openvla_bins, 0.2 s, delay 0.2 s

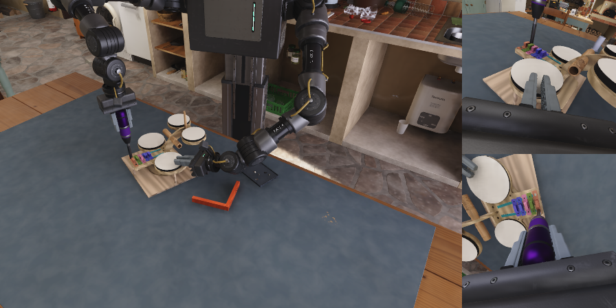R -368 -97 1101, 0 79 62, -82 35 -45, 35. L -186 23 1151, -92 -3 40, 34 -58 74, 9. Camera 823, 0 -78 -62

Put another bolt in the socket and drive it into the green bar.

130 118 121 128 130 129 58 129 127 126 128 128 128 22
